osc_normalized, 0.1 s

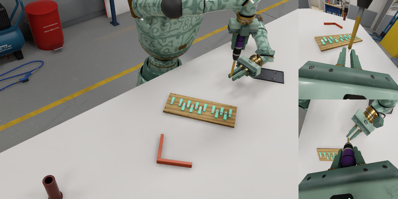R 530 -42 1012, -1 1 -100, 64 77 0, 33. L 532 -31 844, -9 -97 -22, -100 9 0, 14. Base. Camera 1151 -998 1704, -58 45 -68, 61 79 1

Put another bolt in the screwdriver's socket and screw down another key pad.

[0.001, 0.003, 0.014, 0.000, 0.000, 0.000, 0.58, 0.000, 0.013, 0.003, 0.000, 0.000, 0.000, 0.69, 0.000, 0.000, 0.000]
